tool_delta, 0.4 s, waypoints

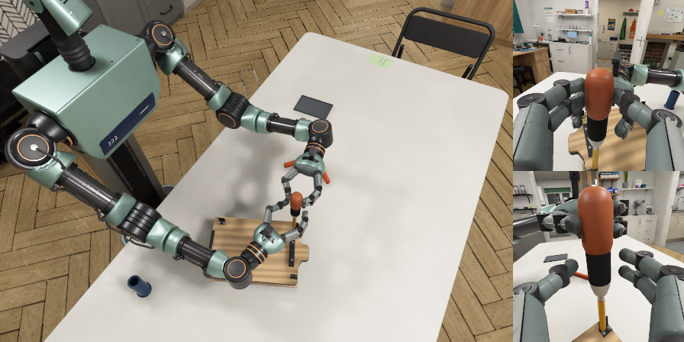R 62 869 443, 66 -2 75, 75 1 -66, 49, tips 0 -33 145, 12 32 146, -12 32 146. L 70 819 454, -37 4 -93, -93 0 37, 27, tips 0 23 144, 12 -21 146, -12 -21 146. Base. Camera 1088, -4 83 56, 100 5 0

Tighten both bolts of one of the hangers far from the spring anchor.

R540498501500500500507t500497500i500503500m500503500 L541499498500500500485t500468484i500526489m500527489
